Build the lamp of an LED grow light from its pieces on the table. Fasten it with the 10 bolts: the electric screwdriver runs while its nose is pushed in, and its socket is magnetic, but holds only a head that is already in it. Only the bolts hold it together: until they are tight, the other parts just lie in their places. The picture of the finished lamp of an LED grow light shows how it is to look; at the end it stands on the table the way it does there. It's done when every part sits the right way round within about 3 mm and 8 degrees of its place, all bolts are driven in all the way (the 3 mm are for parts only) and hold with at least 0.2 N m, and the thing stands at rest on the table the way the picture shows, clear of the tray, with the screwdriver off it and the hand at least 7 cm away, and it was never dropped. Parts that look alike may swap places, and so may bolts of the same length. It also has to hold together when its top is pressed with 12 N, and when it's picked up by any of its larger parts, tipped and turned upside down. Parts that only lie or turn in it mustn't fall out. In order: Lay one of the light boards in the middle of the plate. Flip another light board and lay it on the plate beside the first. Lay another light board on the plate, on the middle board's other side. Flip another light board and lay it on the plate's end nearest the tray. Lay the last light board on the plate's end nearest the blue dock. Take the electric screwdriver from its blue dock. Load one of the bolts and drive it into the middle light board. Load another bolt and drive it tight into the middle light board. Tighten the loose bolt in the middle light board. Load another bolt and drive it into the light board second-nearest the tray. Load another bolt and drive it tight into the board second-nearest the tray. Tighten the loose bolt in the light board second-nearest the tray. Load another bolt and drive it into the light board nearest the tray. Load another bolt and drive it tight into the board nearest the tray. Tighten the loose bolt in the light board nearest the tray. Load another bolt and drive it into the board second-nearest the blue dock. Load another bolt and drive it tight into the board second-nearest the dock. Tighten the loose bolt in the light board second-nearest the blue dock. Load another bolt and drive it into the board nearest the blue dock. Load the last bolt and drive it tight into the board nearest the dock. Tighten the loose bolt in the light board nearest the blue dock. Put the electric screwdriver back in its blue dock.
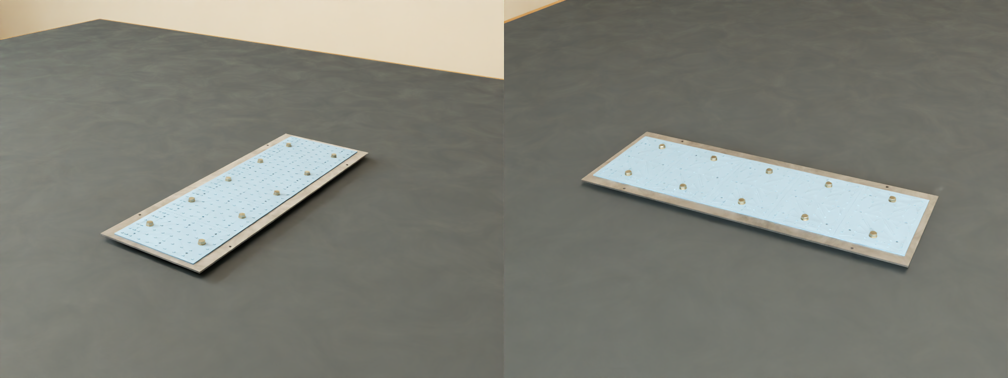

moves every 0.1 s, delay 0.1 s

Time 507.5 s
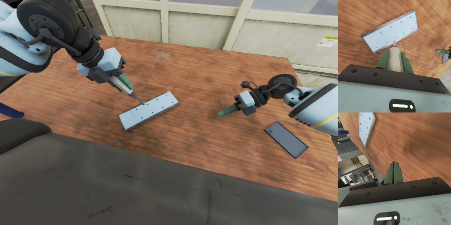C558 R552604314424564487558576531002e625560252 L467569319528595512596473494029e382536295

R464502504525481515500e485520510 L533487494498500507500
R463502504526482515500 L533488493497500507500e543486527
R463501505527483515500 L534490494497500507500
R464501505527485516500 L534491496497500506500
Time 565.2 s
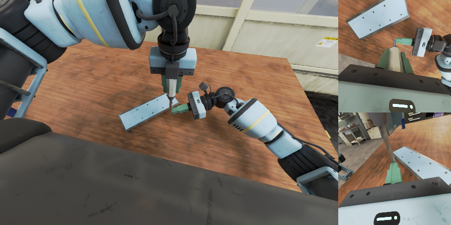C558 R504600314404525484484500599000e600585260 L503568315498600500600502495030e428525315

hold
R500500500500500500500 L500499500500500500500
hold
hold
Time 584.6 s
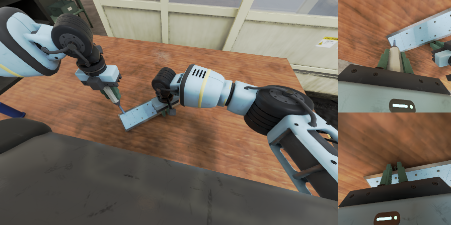C558 R497620324500600500416500446016e564554287 L447584320500600500600500495030e376533289

hold
hold
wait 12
R500500500500500500484
hold
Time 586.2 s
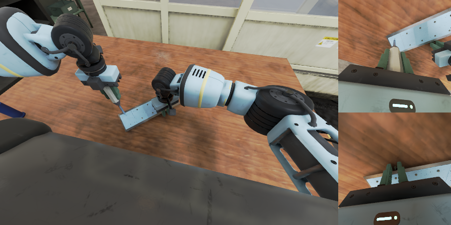C558 R497620324500600500416500446016e564554287 L447584320500600500600500495030e376533289

hold
hold
R500499500
R500497500
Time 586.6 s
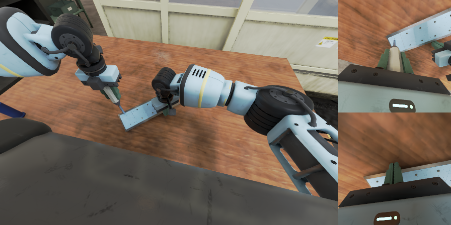C558 R497621324500600500416500446002e564554287 L447584320500600500600500495030e376533289

R500495500
R501493500
R501492501
hold
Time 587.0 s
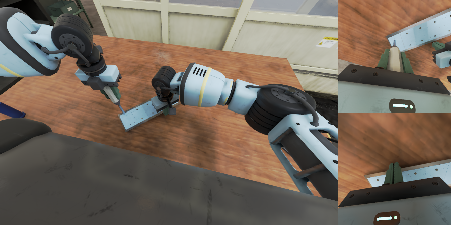C558 R497618324500600500416500446002e564553287 L447584321500600500600500495030e376533289

hold
hold
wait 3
R500497499499501500500
R500492499499503501500
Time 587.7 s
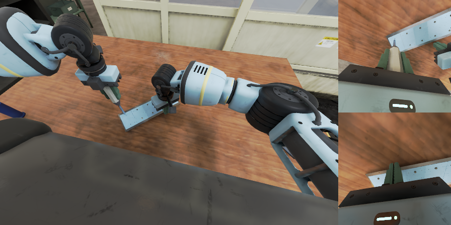C558 R498617324500600500416500446002e564552287 L447584320500600500600500495030e376533289

R501489498497509504500
R503490495494519509500
R506492492490527513500
R508494490487531514500
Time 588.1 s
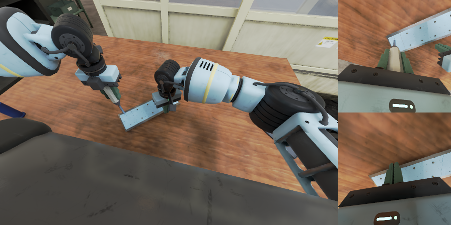C558 R498614323493600496409492459002e568552287 L447584321500600500600500495030e376533289

R509497490484532514500
R510499490482532513500
R511499490480531511500
R510499490479529510500
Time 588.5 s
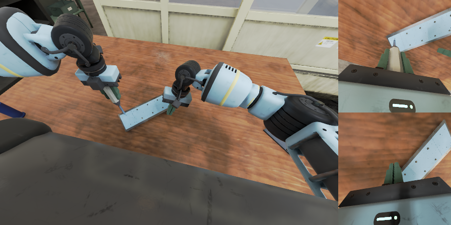C558 R502612319468593483405469510002e581560282 L447584320500600500600500495030e376533289

R510500490477528509500
R511501490475527509500
R511502491473526508500
R510503491472524507500
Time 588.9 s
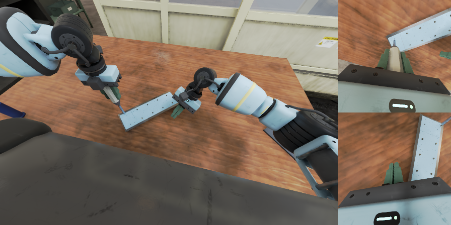C558 R507612315446579472425470559002e591568276 L447584320500600500600500495030e376533289

R509505492473521506500
R507507494477516504500
R503508497484510503500
R501509498492504501500
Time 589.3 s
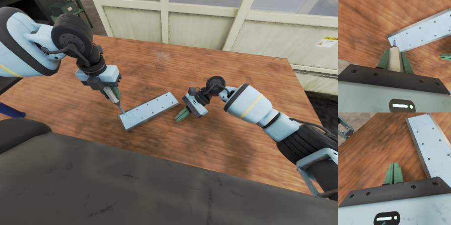C558 R510614311430561463450494586002e595575270 L447584321500600500600500495030e376533289

R500507499
R500503499500500500500
hold
hold
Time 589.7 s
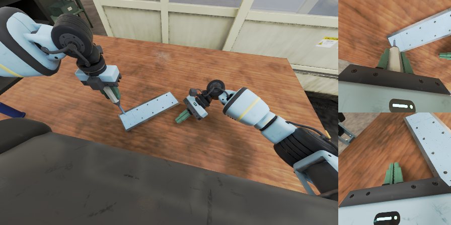C558 R511617311428557462453500588002e595577269 L447584320500600500600500495030e376533289

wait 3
R500502500
R500505500
R500506500
R500505500
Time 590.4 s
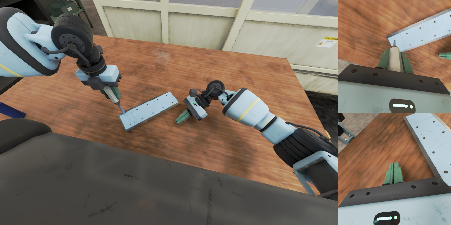C558 R511618311428557462453500589002e595577269 L447584321500600500600500495030e376533289

R500503500
hold
hold
hold
hold
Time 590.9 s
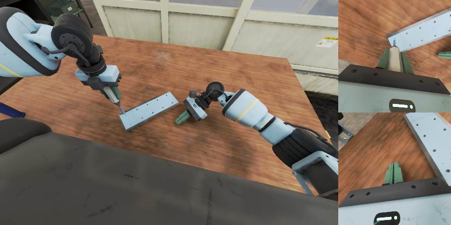C558 R511619311428557462453500589002e594578269 L447584320500600500600500495030e376533289

hold
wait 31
R500500500500500500515
R500500500500500500511
hold
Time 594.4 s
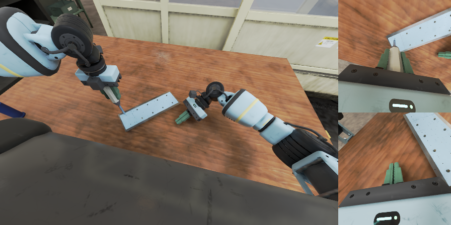C558 R511619311428557462453500589003e594578269 L447584320500600500600500495030e376533289

hold
hold
hold
hold
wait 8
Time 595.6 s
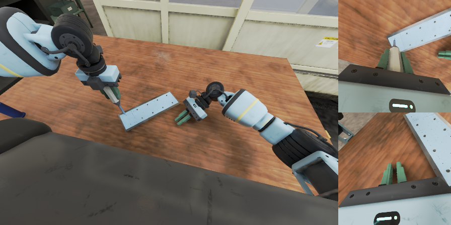C558 R511619311428557462453500589013e594578269 L447584320500600500600500495030e376533289

hold
hold
hold
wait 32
R500495500501500499500
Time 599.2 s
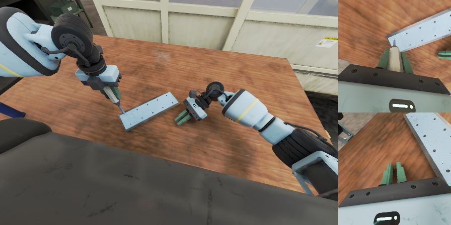C558 R511619311428557462453500589013e594578269 L447584320500600500600500495030e376533289

R501488500501500498500
R502485501505500491500
R503487501510500480496
R503488500514500473500
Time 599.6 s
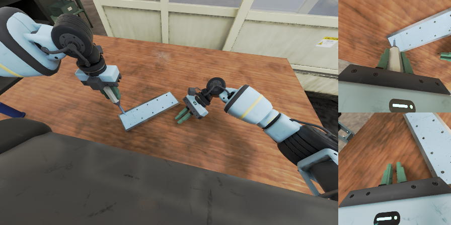C558 R511614311437571467453500588012e597571272 L447584320500600500600500495030e376533289

R504487501516500469500
R506488502516500468500
R506489502516500467500
R505493503515500471500
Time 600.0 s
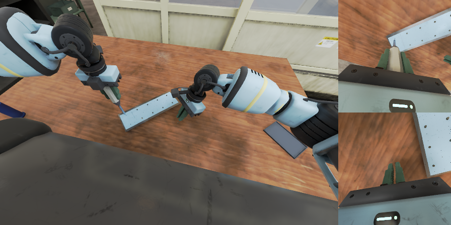C558 R514609312472595485454500589008e595558278 L447584321500600500600500495030e376533289

R504498503512500478500
R503504501507500486500
R502509500
R501509500
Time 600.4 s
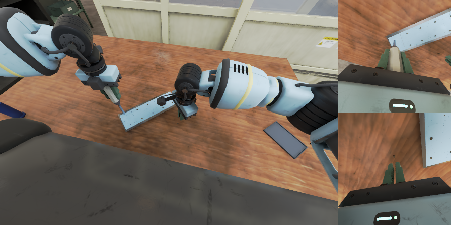C558 R515610312501600500454500589008e586548284 L447584321500600500600500495030e376533289

hold
hold
hold
hold
hold
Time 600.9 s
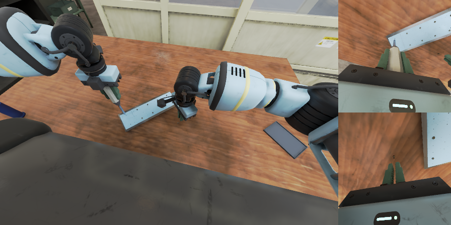C558 R515611312500600500454500589008e586549284 L447584320500600500600500495030e376533289

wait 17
R500502500500502500500
R500510500500506500500e498502500
R500517500500510500500
R501519500500512500500
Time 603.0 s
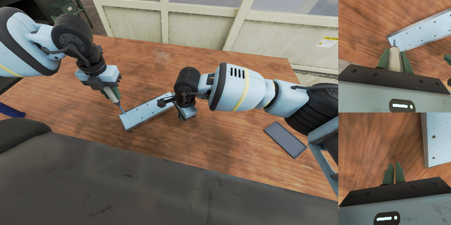C558 R515613312500600500457500590008e586550284 L447584321500600500600500495030e376533289

R501517500500510500500
R501512500500505500500
R500508499
R500506499
